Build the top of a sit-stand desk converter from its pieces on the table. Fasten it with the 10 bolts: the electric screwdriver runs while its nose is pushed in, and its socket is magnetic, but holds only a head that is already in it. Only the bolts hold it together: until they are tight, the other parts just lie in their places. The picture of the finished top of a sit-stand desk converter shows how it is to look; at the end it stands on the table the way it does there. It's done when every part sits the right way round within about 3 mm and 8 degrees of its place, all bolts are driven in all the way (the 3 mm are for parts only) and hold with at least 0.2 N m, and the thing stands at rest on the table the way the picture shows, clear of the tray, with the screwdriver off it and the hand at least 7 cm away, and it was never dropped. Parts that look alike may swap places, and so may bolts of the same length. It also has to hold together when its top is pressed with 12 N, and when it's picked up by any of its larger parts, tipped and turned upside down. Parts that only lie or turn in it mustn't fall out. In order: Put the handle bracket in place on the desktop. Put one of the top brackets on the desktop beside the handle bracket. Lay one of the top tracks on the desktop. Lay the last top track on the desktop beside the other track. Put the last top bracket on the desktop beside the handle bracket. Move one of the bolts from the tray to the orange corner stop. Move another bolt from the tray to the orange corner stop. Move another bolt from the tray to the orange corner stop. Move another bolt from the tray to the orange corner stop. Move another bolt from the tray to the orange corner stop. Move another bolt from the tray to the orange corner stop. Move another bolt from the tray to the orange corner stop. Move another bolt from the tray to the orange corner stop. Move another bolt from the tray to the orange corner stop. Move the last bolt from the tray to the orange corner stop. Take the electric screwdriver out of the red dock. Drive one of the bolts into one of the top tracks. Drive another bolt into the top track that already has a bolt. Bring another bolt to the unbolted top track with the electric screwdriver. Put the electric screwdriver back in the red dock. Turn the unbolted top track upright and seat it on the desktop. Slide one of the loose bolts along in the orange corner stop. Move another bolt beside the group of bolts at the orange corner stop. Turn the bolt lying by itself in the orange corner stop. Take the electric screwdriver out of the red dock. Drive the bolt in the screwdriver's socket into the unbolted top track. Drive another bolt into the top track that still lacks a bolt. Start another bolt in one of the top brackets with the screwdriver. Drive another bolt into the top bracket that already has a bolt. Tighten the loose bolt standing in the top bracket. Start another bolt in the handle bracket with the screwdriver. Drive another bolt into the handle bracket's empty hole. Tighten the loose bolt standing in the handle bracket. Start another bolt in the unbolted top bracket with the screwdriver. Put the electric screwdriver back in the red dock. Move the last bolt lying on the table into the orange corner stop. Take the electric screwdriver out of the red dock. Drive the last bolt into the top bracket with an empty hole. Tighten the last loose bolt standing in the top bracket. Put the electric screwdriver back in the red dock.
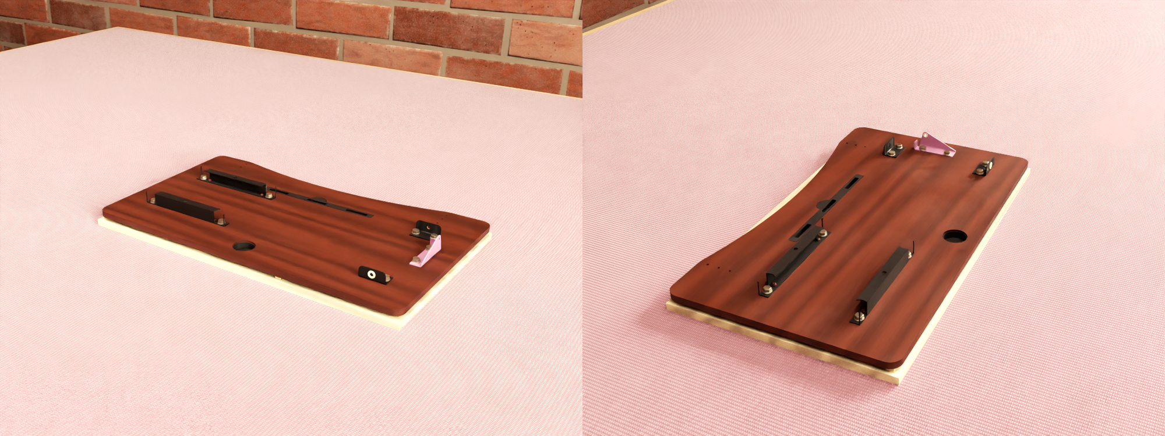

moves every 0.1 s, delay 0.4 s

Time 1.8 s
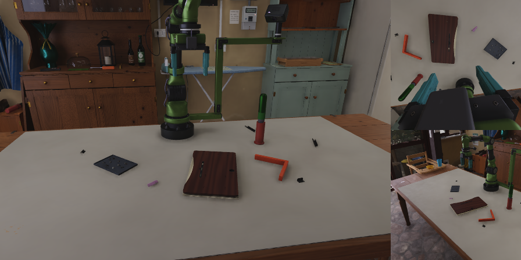C521 R496539475499600500401499486094e481498550

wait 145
R498503499500502500500
R496509496500504500500
R493516494500506500500
R491523492500509500460
R488530488500512500460
R485535485500515500460
R483539484500517500500
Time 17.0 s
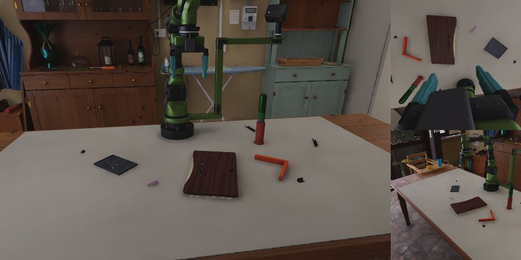C521 R494542474499600500401499490094e481498550

R483540485500517500500
R483541485499517500466
R483542484499517500500
R484543483500516500500
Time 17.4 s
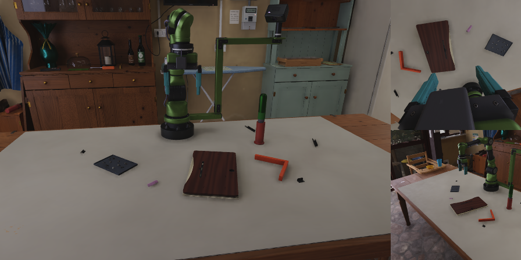C521 R489556468499600500400499510086e481499546

R483543482500517500500
R483542483499517500500
R484542484499516500500
R483542484500516500500
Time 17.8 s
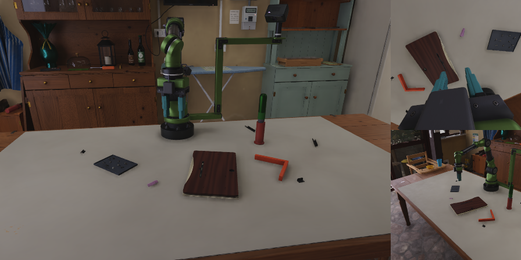C521 R481575462500600500406500535044e480501539

R483542483500516500500
R484542484499516500500
R485540485499515500500
R488535488500513500500
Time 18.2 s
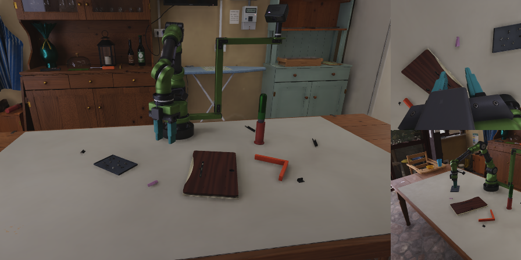C521 R474594454500600500418500558044e480506527

R490530490500510500500
R493523493499506500500
R495516497499504500500
R498508499
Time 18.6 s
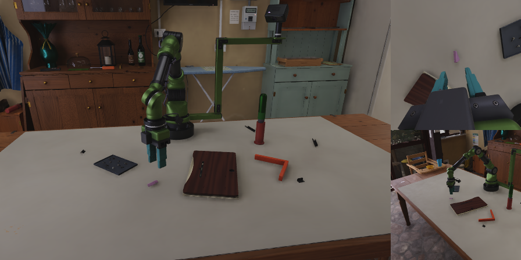C521 R466612448500600500434500575044e479514515

hold
hold
R500500500
hold
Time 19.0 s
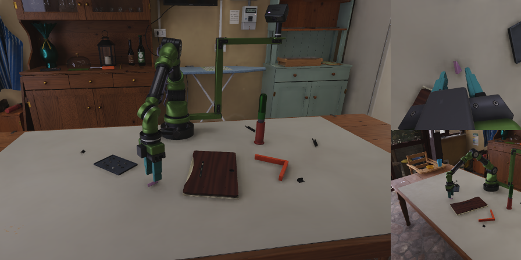C521 R464621445500600500442500581044e478520508

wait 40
R500500500500499500500
R500500500500497501500
R500499500500495501500
R500499500500492500500
R499500501499489500518
R499500501499486501500
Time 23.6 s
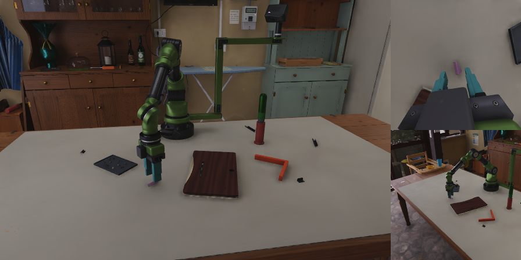C521 R464621445500600500441500581044e478520508

R500500501499484501500
R499500501499483501500
R498500501499483501500
R499500501499482501500
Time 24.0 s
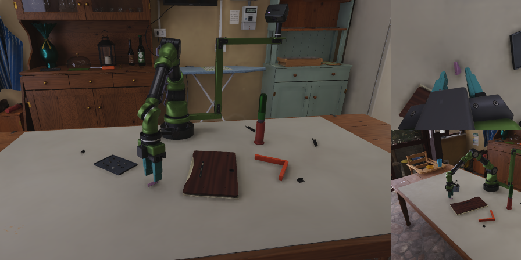C521 R463621446499600499432500573044e477519509

R499500501499482501500
R499500501499483500500
R499500500499483500500
R499500500498483500500
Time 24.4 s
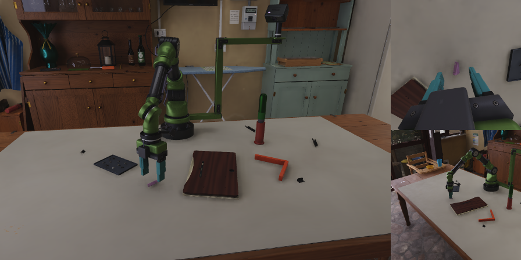C521 R463621446498600497416500554062e476518510

R499499501498483500500
R499499501499483501500
R499500501499482501500
R498501501499482500500
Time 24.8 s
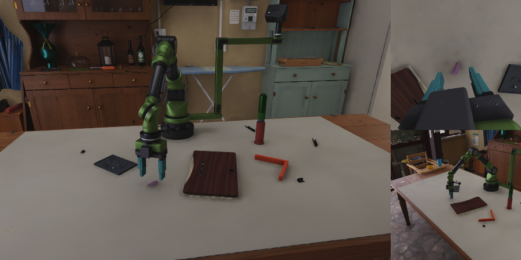C521 R463621446498600495404500529062e473518511

R499500501499483499500
R499500501499483500500
R499500501498483500500
R499500501498483499500
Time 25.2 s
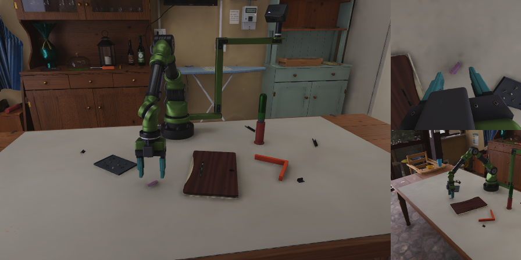C521 R462621447499600493400499502062e471517512

R499500500499483499500
R499500501499483500500
R499500501499484500500
R499500501499487499500
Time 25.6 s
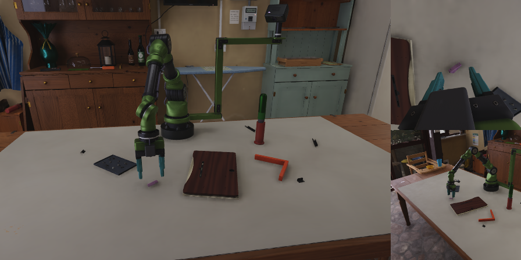C521 R462621447502600491403499476062e467516513

R499501501499490499500
R499501500500493500500
R500501500500496500500
hold
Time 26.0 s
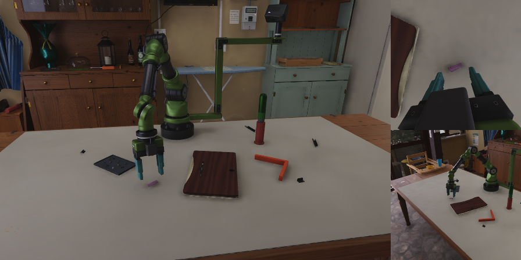C521 R461621447505599490412499452062e463516514

hold
hold
hold
hold
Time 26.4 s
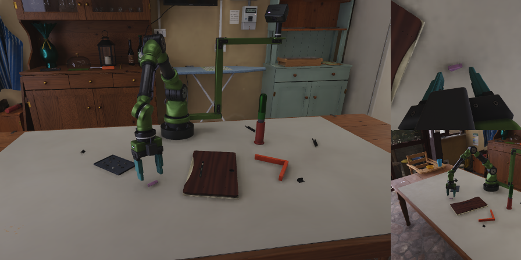C521 R461621448507599490419499442062e461516515

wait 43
R500503500500500500485
R500508500500501500500
R500511501500502500500
R500509500
R500508500500501500500
R500507500
R500507500
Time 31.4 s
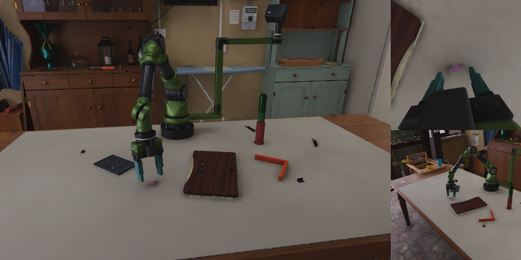C521 R461623448507599490418499442062e461517514

R500506500
R500504500
R500503500
hold
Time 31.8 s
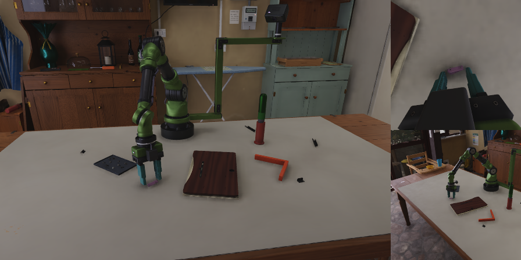C521 R461627448507599489417499444047e461519512

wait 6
R500502500
R500500500500500500488
hold
hold
hold
hold
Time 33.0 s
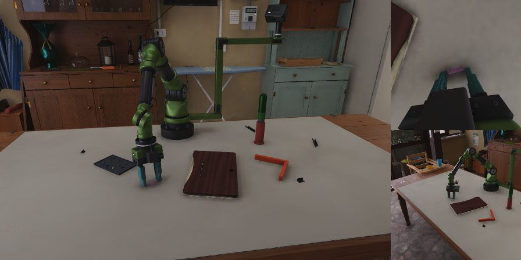C521 R461628448507599490417500444047e461519512

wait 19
R499498500
R499495500
R500493499500499501500
R500495500502496502500
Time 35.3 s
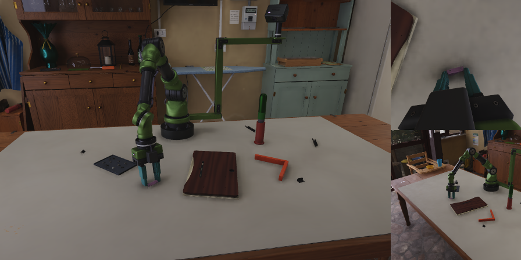C521 R461628448507599490417500444039e461519512

R499497500504493503500
R498498500505491504500
R498498499506489506500
R497498499507488507500
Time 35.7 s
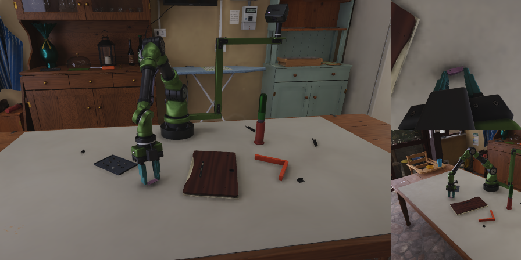C521 R461626448506599490418499443039e461518512

R497499500508487508500
R497499500507486509500
R498499500507485509500
R498498499506486509500
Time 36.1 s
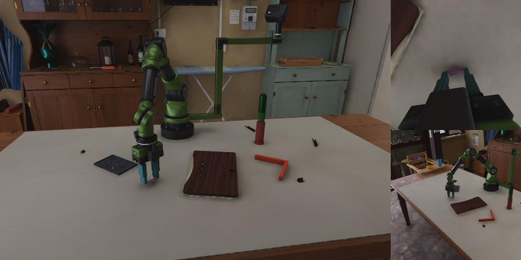C521 R460625447500600499428499431039e463520510

R498498499506486509500
R498499499505486510500
R498499499505486510500
R498498499504486510500
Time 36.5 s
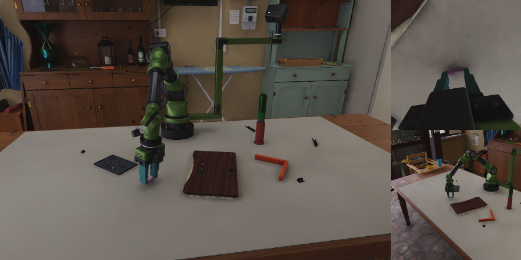C521 R459624447486599509444499417039e468523506

R498498499503486510500
R498498499503486511500
R499499500503486511500
R499499500502486511500
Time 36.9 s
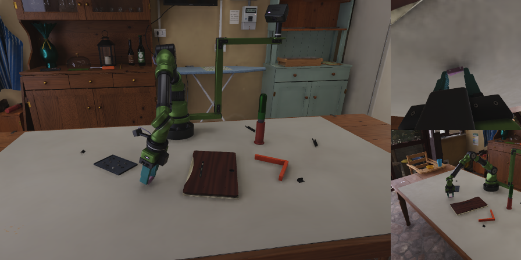C521 R458624447469594512463500407039e473525504

R499499499501486511500
R499499499500486511500
R500499500500486511500
R499498500500486511500
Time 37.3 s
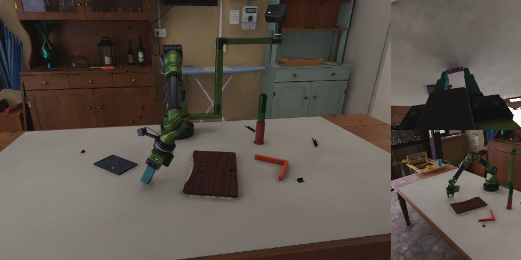C521 R457623447452587508484500401039e479525503

R499498500499486510500
R500499500498486510500
R500500500498486511500
R500499500497486511500
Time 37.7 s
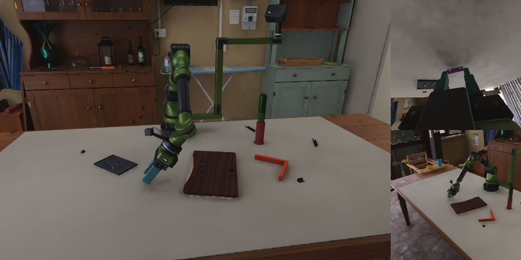C521 R457623447438578496506500400039e486524505

R500499500496486511500
R500499500496486510500
R499499500496486510500
R499499501495486510500
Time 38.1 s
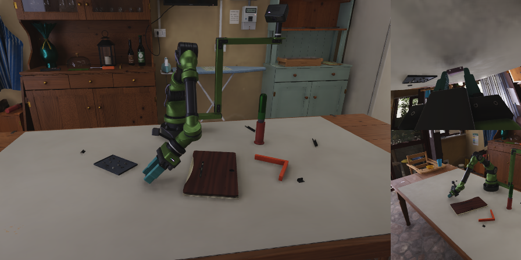C521 R457622446428567480528500404039e493523507

R500500501494486510500
R500499501494486509500
R500499501494487507500
R500500500495489506500
